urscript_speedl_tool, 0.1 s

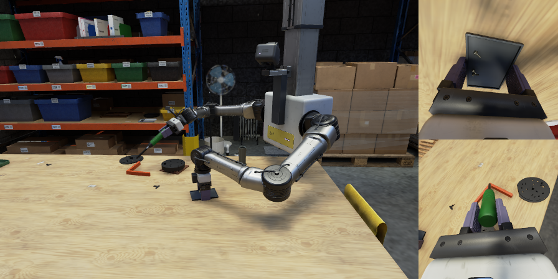R -256 395 1356, -79 44 -42, -47 1 88, 30. L -38 571 1023, 1 100 0, 20 0 -98, 78. Base. Camera 583, -1 31 95, 100 3 0

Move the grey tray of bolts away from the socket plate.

speedl(in_tool([0.000, 0.000, 0.000, 0.00, 0.00, 0.00]), a=5) # right
rq_move(254) # right
speedl(in_tool([-0.001, 0.000, 0.015, 0.00, 0.00, 0.00]), a=5) # left
rq_move(70) # left
set_base([0.000, 0.000, 0.00])
